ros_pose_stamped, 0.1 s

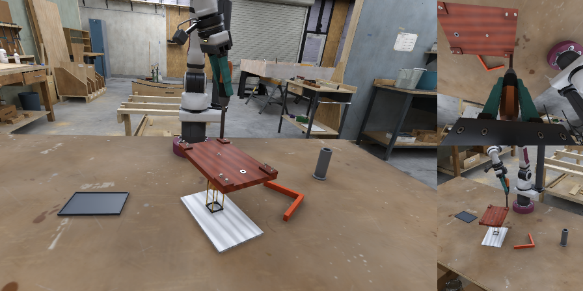R 309 61 315, -14 33 -93, -93 -36 1, 29. Camera 910 -54 407, -91 16 -38, 15 99 7
pose: {position: {x: 0.3092, y: 0.0605, z: 0.3146}, orientation: {x: -0.812, y: 0.555, z: 0.152, w: 0.100}}
gripper: {position: 0.0292}

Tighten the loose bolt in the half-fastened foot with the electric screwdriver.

pose: {position: {x: 0.3100, y: 0.0600, z: 0.3114}, orientation: {x: -0.810, y: 0.558, z: 0.149, w: 0.101}}
gripper: {position: 0.0003}
